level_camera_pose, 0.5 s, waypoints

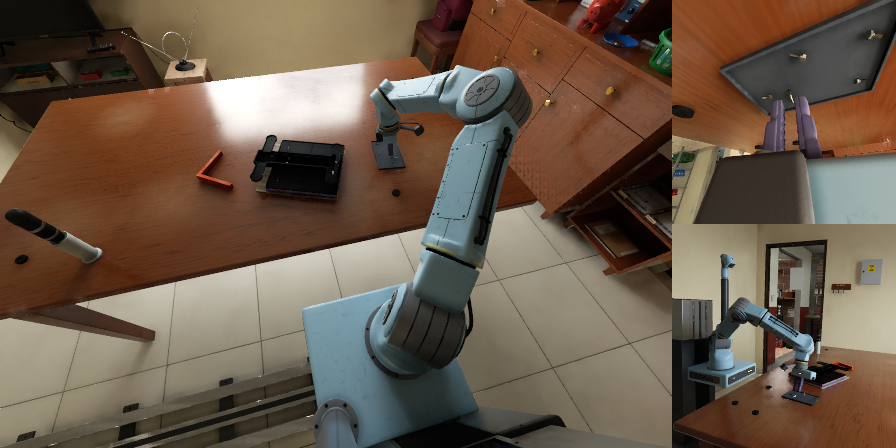R 189 599 682, 22 97 -1, 4 0 100, 12. Base. Camera 639, 0 84 54, 100 0 0
R547650420522597499504500600012 B500500500

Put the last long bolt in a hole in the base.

R540647421576565497504500600011
